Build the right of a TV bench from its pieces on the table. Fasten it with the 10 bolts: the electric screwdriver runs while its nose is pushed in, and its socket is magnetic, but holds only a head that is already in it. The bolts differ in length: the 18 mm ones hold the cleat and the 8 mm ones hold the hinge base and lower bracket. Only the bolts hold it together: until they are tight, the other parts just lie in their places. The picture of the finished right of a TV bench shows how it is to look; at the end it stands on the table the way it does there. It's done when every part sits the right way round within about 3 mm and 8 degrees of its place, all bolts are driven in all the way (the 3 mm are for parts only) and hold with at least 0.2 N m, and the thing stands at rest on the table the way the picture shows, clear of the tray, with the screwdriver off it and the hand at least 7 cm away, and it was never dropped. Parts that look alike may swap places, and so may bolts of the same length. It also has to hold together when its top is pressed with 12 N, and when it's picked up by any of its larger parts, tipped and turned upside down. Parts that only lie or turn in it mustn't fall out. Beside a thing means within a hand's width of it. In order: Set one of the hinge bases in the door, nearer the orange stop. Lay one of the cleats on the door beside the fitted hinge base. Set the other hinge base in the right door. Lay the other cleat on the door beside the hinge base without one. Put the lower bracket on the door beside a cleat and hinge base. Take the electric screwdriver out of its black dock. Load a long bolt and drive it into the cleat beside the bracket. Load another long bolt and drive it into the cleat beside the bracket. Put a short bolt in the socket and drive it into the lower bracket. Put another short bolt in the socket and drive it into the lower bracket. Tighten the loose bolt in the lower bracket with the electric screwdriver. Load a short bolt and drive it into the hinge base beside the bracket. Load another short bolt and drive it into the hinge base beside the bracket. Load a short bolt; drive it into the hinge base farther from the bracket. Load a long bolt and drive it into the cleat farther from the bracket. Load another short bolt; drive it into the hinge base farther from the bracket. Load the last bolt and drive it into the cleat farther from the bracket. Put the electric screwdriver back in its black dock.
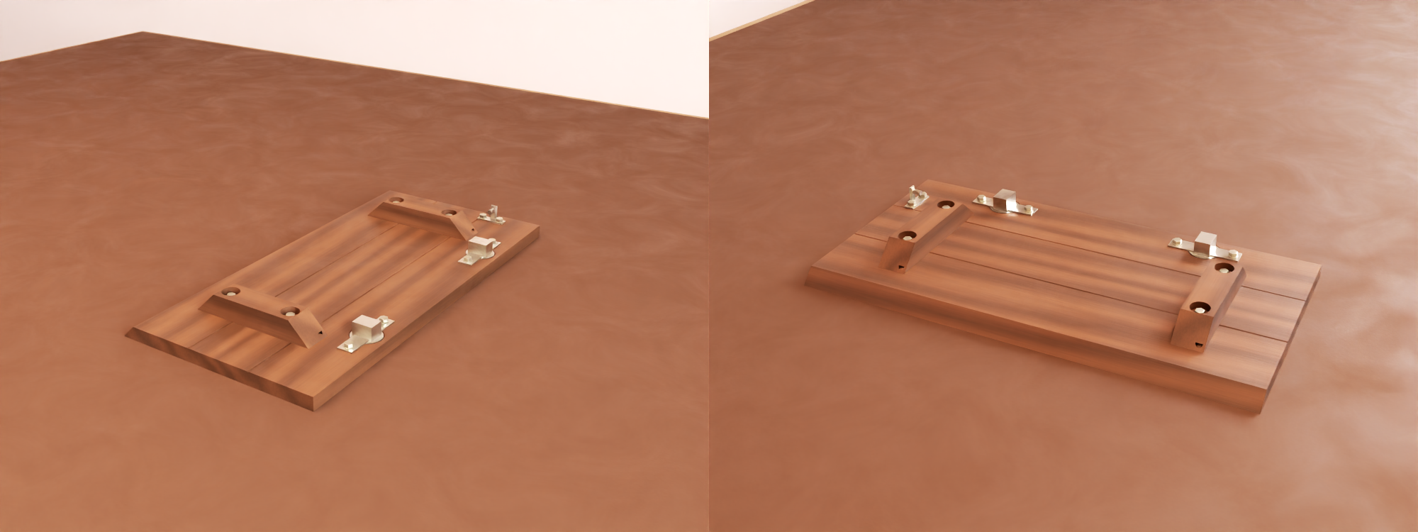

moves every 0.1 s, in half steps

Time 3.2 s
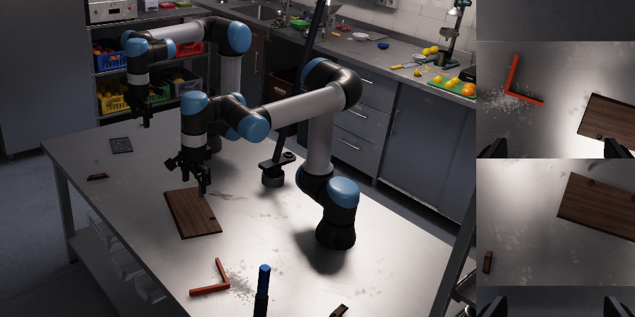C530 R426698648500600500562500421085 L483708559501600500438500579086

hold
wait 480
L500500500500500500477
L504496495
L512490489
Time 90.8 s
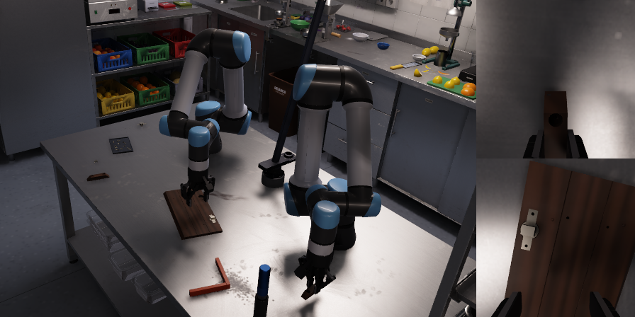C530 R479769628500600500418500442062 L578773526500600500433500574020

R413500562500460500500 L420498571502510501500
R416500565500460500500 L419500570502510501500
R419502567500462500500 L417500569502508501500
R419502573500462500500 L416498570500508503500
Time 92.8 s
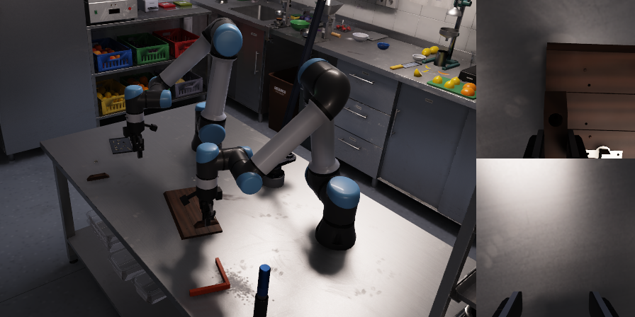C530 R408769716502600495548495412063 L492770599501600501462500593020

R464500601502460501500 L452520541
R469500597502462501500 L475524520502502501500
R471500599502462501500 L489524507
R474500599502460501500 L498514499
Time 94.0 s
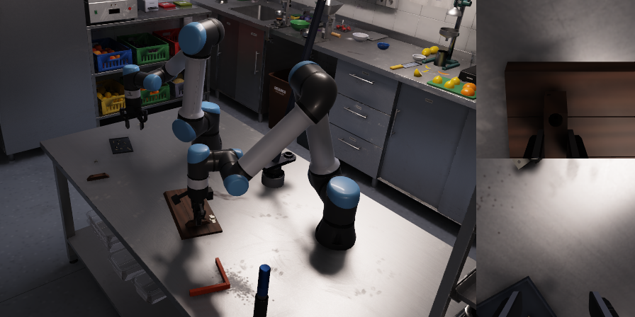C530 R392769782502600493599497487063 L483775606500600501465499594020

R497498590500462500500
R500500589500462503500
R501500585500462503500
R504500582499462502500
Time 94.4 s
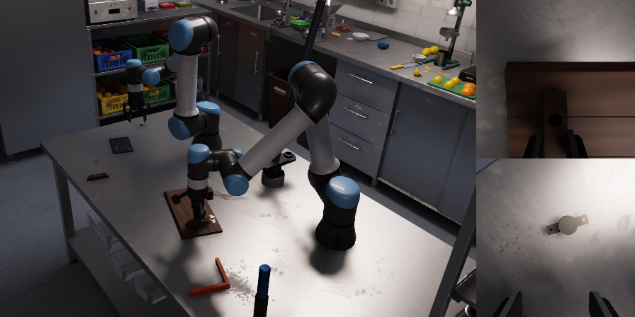C530 R392769799503600493599498512063 L483775606500600501465499594020

R508500580499462502500
R508510565499468502500
R506520542502478501500
R503526521502490501500
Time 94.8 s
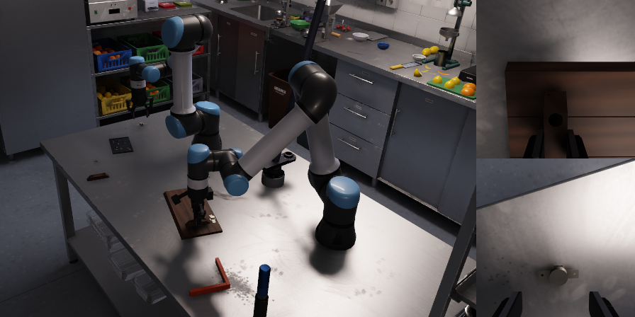C530 R394771815504600492592500539063 L483775606501600501465499594020

R500522506
R501514498
hold
hold
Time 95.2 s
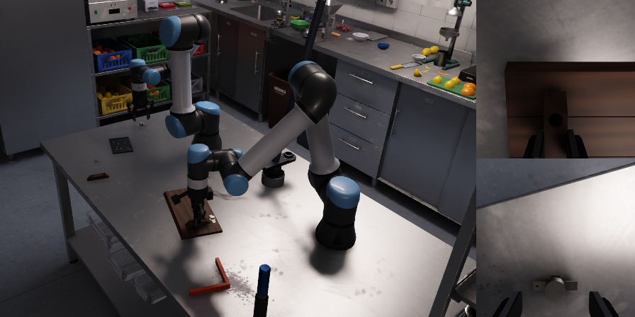C530 R394775816503600493592500540063 L483775606501600501465499594020

hold
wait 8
L498500499
hold
hold
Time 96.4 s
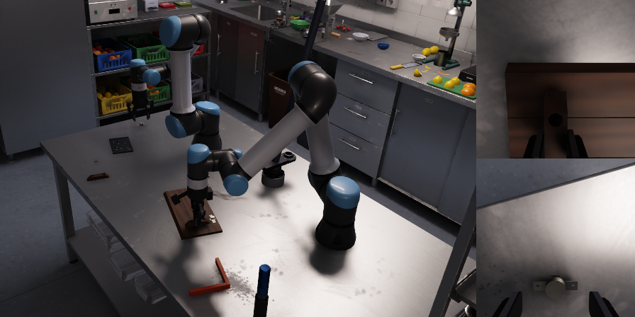C530 R394774816503600493592500540063 L483775606501600501465499594020

hold
L500502500
hold
L500504500
hold
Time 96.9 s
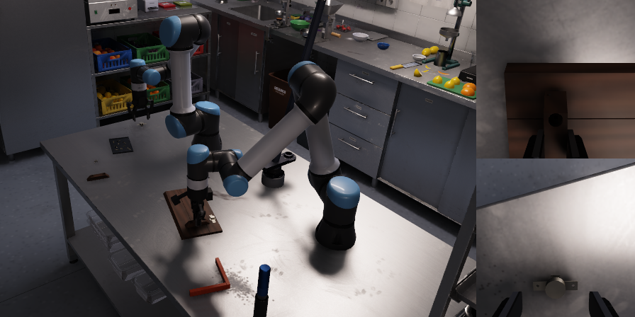C530 R394774816503600493592500540063 L483776606501600501465499594020

L500504500
hold
L500502500
L500502500
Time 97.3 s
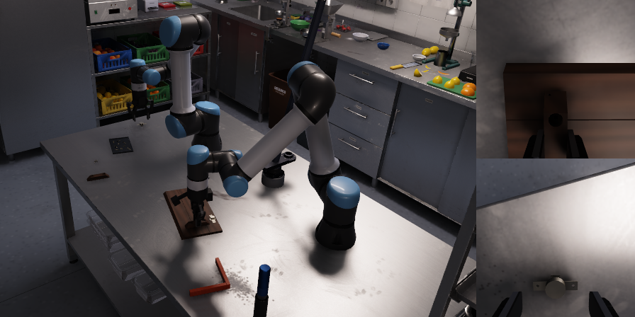C530 R394774816503600493592500540063 L483777606501600501465499594020

hold
L500502500
L500504500
hold
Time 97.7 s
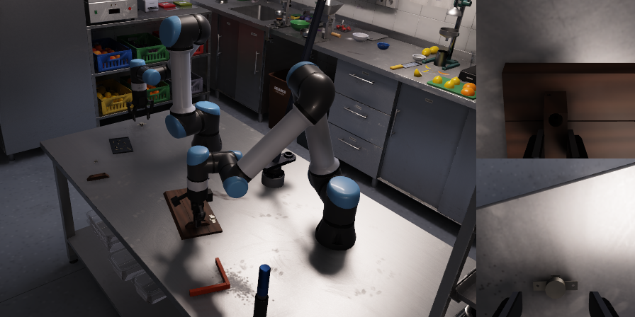C530 R394774816503600493592500540063 L483777606501600501465499594020

L500502500
L500502500
L500504500
hold
L500504500
L500500500
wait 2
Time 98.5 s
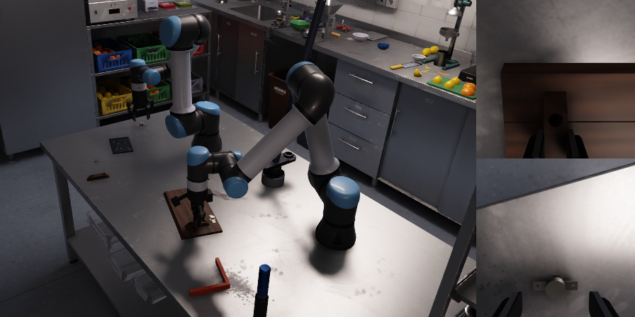C530 R394774816503600493592500540063 L483778606501600501465499594020

hold
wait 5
L500500500500500500515
L500500500500500500508
hold
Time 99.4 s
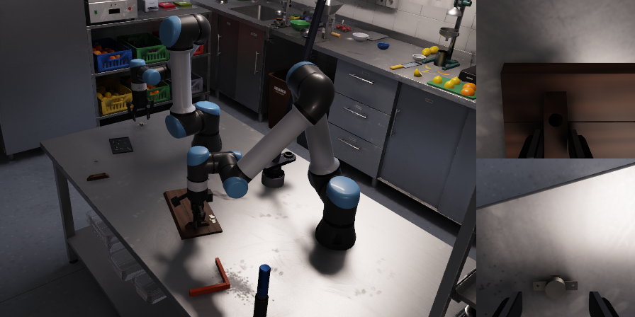C530 R394774816503600493592500540063 L483778606501600501465499594028

hold
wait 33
R500504500500500500497
R500514500
R500522500
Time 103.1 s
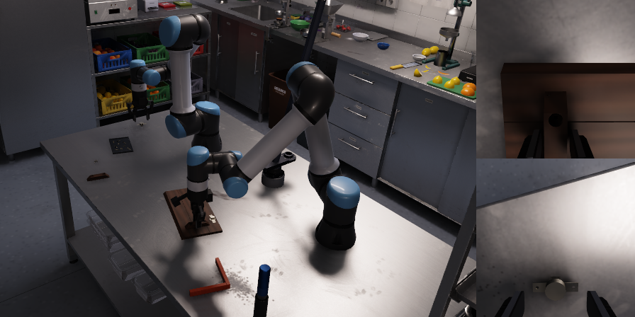C530 R394775816503600493592500540059 L483778606501600501465499594028

R501524498500498500500
R501520498
R501518498
R500514500
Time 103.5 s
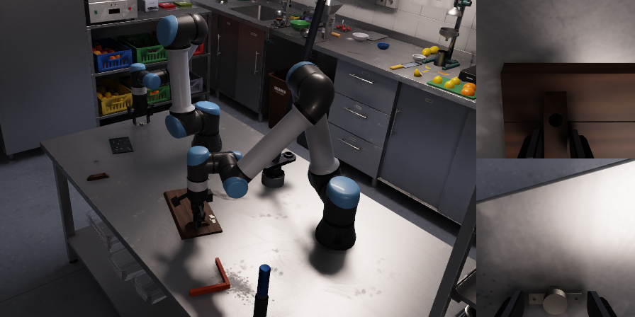C530 R394780816503600493591500540060 L483778606501600501465499594028

hold
hold
hold
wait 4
R500500500500500500460
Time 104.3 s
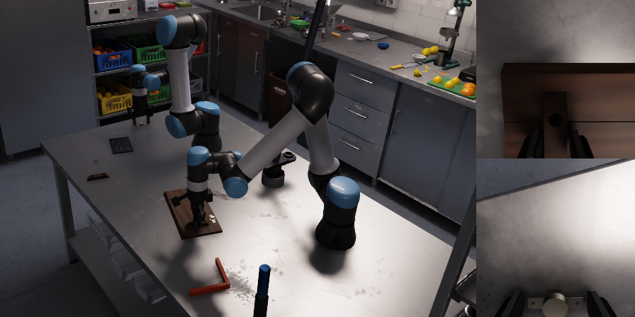C530 R394781816503600493591500540060 L483778606501600501465499594028

R500500500500500500460
R500500500500500500460
R500500500500500500490
R500500500500500500490
R498500499500500500490
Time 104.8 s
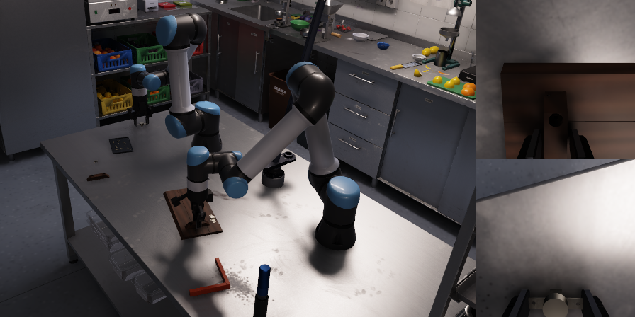C530 R394781816503600493591500540049 L483778606501600501465499594028

hold
R500500500
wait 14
R500492500 L500494500
R500478500 L500484500
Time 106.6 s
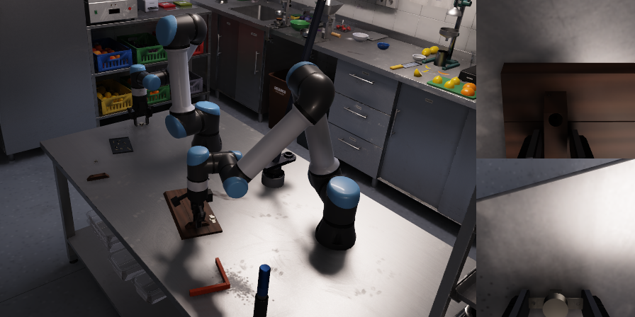C530 R394781816503600493591500540049 L483777606501600501465499594028

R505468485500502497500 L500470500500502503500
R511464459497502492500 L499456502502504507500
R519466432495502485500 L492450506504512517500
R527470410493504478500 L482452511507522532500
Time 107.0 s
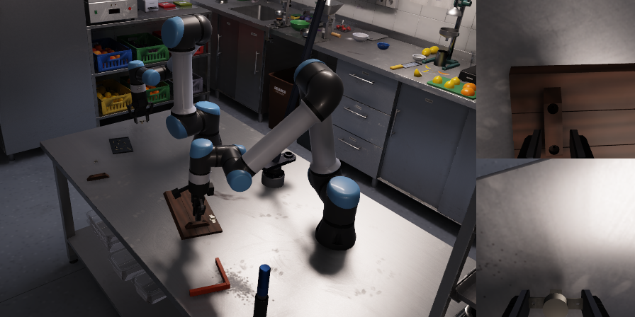C530 R396773807509599491592495539049 L482768607494600502470496595028

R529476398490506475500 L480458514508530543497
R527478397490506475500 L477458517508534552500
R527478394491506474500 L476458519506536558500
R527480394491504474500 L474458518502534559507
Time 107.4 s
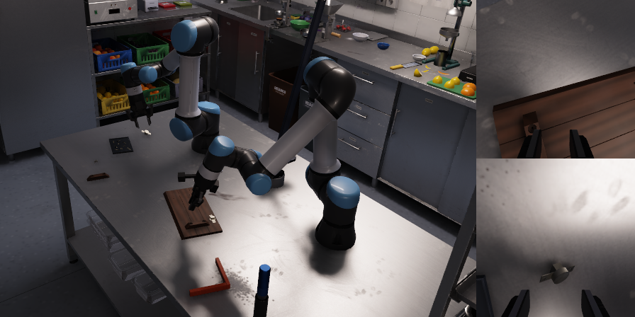C530 R403769785526596485591481536050 L477759610460591512498485599028

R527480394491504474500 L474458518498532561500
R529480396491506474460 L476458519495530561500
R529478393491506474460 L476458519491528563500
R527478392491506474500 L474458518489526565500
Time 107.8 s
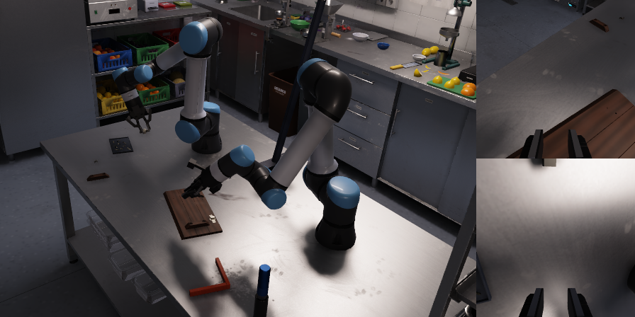C530 R409764762542588480588466534009 L471749614428566521524496597025

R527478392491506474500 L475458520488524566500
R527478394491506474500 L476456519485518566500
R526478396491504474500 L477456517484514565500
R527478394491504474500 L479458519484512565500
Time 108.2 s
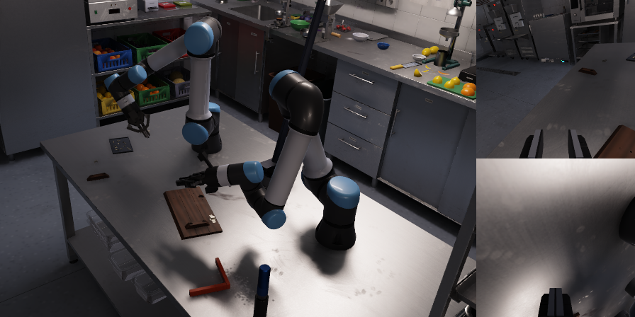C530 R415759739557578475581452533000 L466739618409530526534522591025

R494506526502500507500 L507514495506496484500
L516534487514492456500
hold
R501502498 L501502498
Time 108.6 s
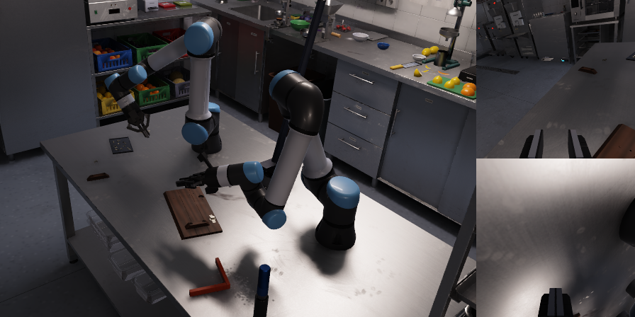C530 R414760742555580475582454533000 L467741617410536526534518592025

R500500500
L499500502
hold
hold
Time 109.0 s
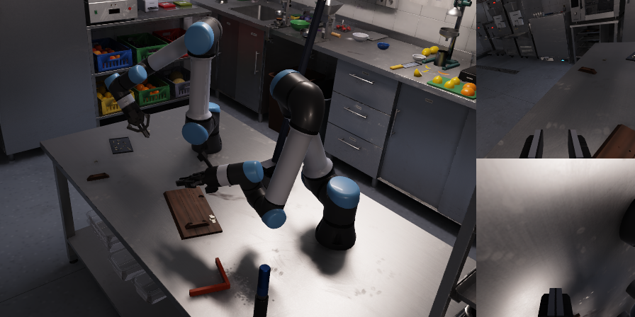C530 R414760743555580475582454533000 L467741618410536526534518592025

hold
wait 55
R500502506500500500540
R497504516500498503540
R491506535501498511540
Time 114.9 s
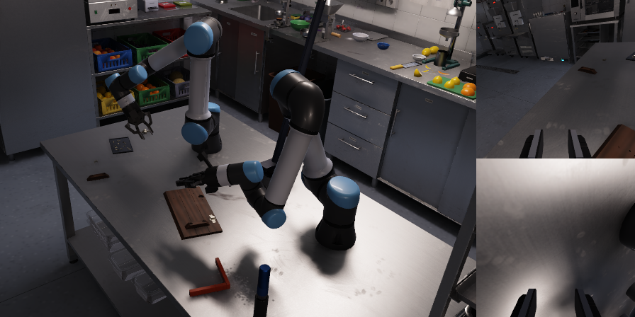C530 R414760745553581476583455533047 L467741618410536526534517592025

R486510559503496518525
R484514581505494525500
R478518597505494531500
R474518604507492535500
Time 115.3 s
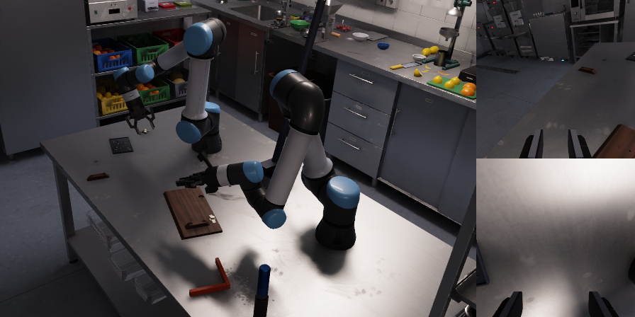C530 R410763760540589478588469535062 L467741617410536526534517592025

R475518610510492535500
R476518608511492533500
R479518608513490534500 L500500500
R481520597512490532500
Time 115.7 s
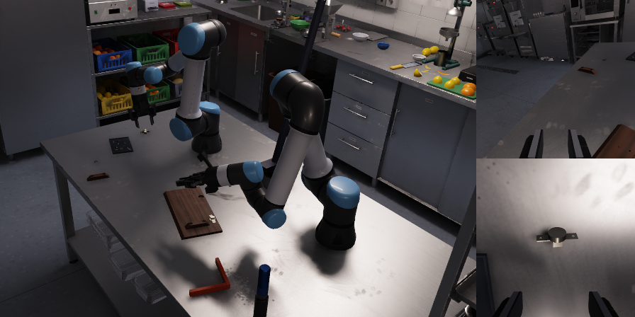C530 R404767786515598487591492540062 L467741617410536526534517592025

R485528576510494525500
R490532549507496516500
R496528520
R499520502
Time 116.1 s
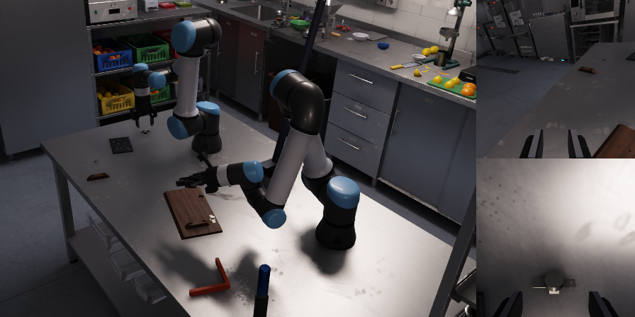C530 R402773795506599490591499542062 L467741617410536526534517592025

R498510499
hold
hold
hold
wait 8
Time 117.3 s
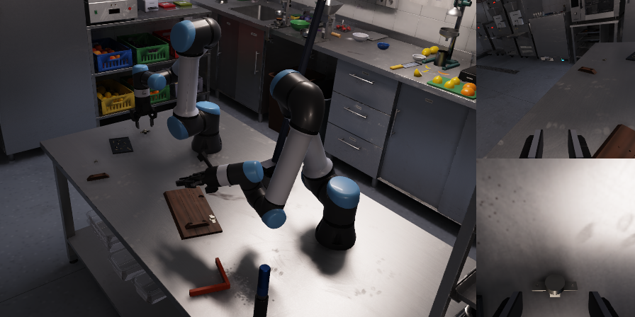C530 R402774795505599491591499542062 L467741618410536526534518592025

R500502500500500500497
R501510498
R501518498498500499500
R501522498
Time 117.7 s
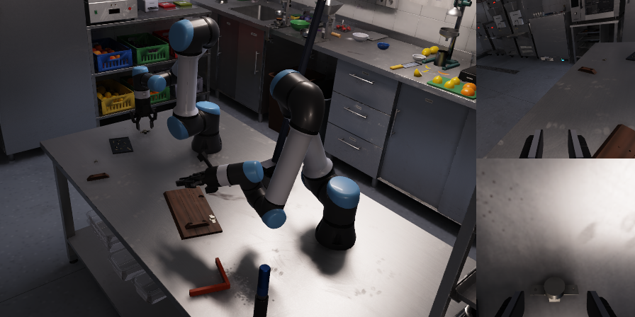C530 R402777795506599490591499542059 L467741617410536526534518592025

R500522497499500502500
R500520497
R501516498
R501512498
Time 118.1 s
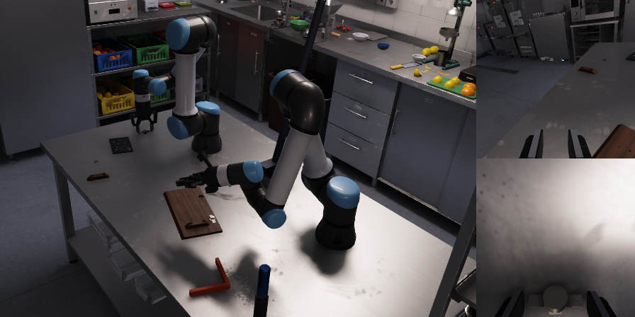C530 R402781794505599489591500543059 L467741617410536526534518592025

hold
hold
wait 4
R500500500500500500460
R500500500500500500460
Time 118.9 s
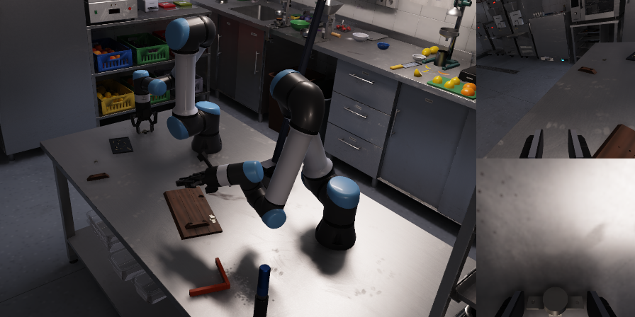C530 R402781794505599489591500542056 L467741617410536526534518592025

R500500500500500500460
R500500500500500500490
R500500500500500500490
R500500500500500500490
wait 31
R500498500
R500488500 L499500507493502499500
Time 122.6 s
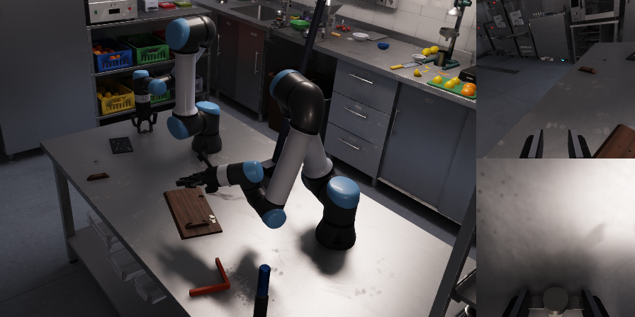C530 R402781794505599489591500543049 L467741618411537526534518592025

R500476500 L497500516487506497500
R506468484500496494500 L494498532474512494500
R514466459501492490500 L492496546458520490500
R520472433503488484500 L491496563447528489500
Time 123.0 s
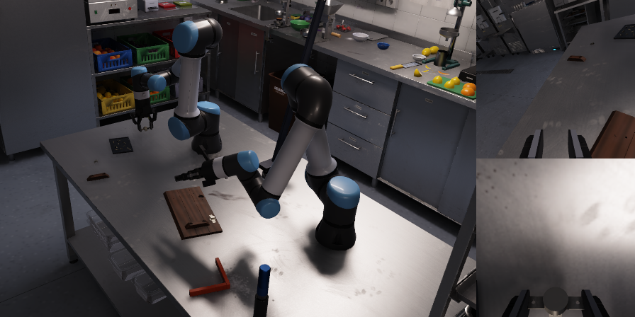C530 R404774788510599491589495546049 L465741626416547526546537581025

R526480414503484479500 L487496573441534486500
R531486405501482474500 L488496579439540482500
R532486401501482474500 L489496577442544482500
R533486400498482475500 L486504559456534486500
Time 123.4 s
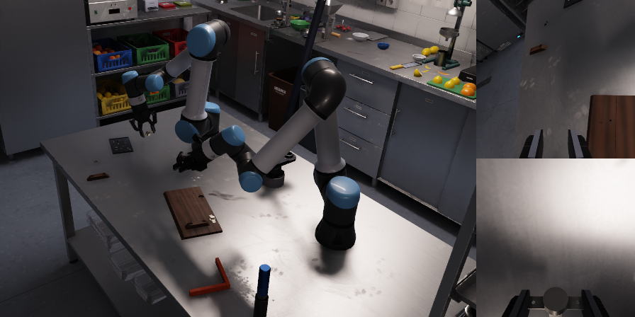C530 R411771767528596496579479557049 L462740642430567525571557542025

R532484401498482475500 L480514538475520492500
R533484400498482475500 L480518523490510497500
R532486401497482473500 L485516511
R530486400494484474500 L490510505
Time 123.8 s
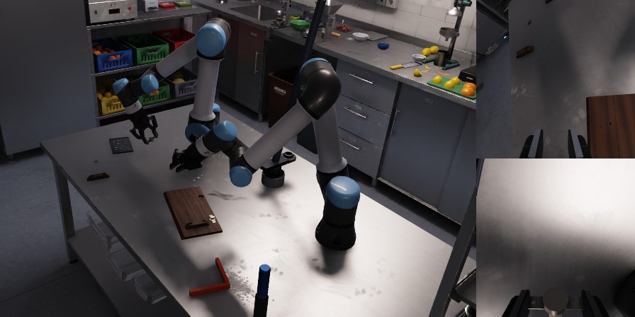C530 R419767746546589501565466567049 L458744646434571524575558533025

R530486400494484474500 L496504502500500500500
R530486400494484474500
R530486400495486472500
R530486400495486472500
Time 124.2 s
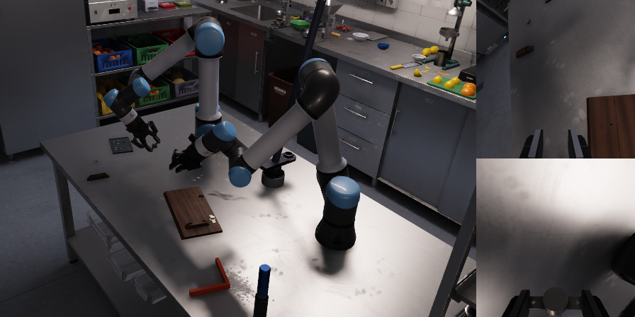C530 R425764724561579506549456575049 L458744647434571524575558533025

R530486400492486472500
R532486398492488472500
R530486400492488472500
R530486400491488471500
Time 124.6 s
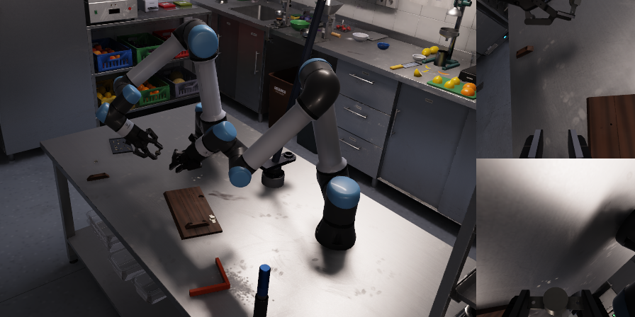C530 R432761705573568510533452581049 L458744646434571524575558533025

R529486401491490471500
R530486400491490471500
R532484401491490471500
R533484400492490469500
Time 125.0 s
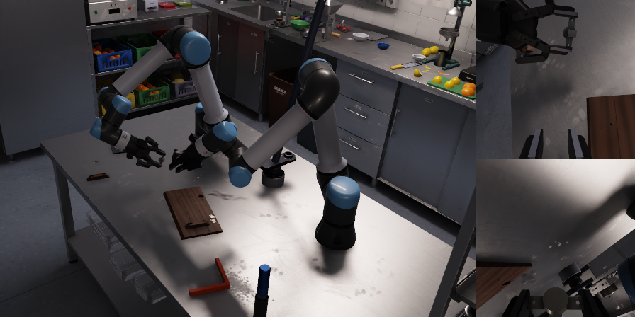C530 R440757681585551515514452587049 L458744646434571524575558533025

R532486401490492468500
R531488403489494470500
R530486397489494470500
R527486407492494472500
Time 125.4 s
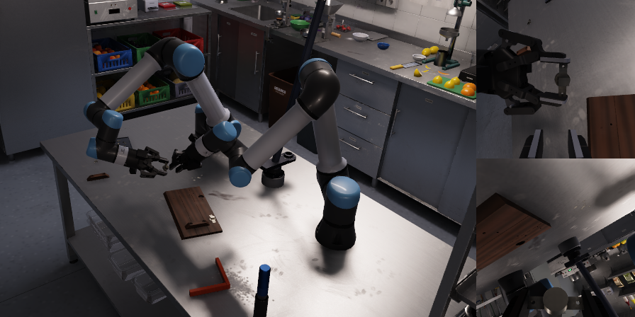C530 R446754663592536518500456590049 L458744646434571524575558533025

R522490422492496475500
R517494443494498482500
R510498464496500489500
R506500481498500493500
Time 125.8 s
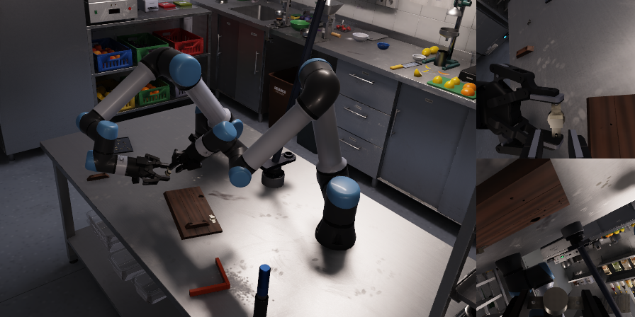C530 R450752650595524519491460591049 L458744647434571524575558533025

hold
hold
L500500500
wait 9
L497504500
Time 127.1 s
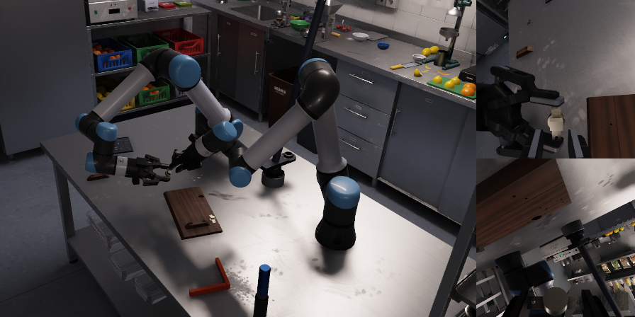C530 R450752649595523519491461592049 L458744646434571524575558533025

L490512505
L486516507
L485518505
L488514505
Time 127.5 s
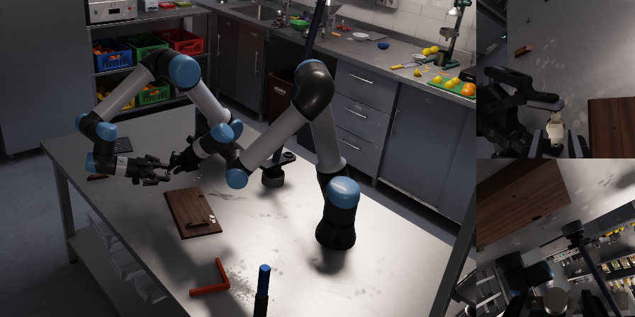C530 R450752649595523519491461592049 L456747647434571524575558533025

L488514505
L490510505
hold
hold
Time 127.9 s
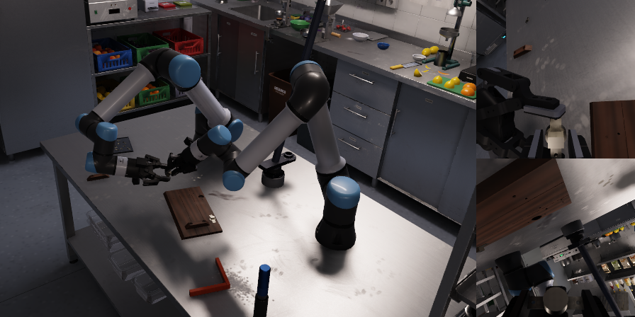C530 R450752649595523519491461592049 L453749648434571524575558533025

hold
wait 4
L500500500500498500476
hold
hold
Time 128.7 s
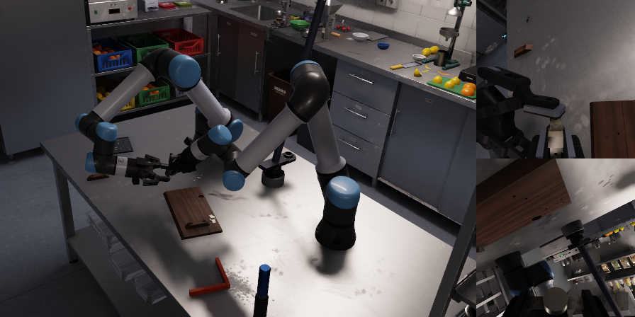C530 R450752649595523519491461592049 L453749648434571524574558533014

hold
hold
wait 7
R500500500500502500514
R500500500500502500509
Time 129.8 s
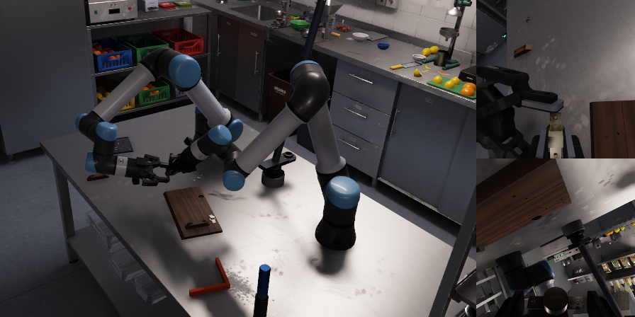C530 R450752649596523519491461592064 L453749648434571524574558533014

R500500500500500500500
hold
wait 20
R498500499 L500502500
R491498498 L507506501500500494500
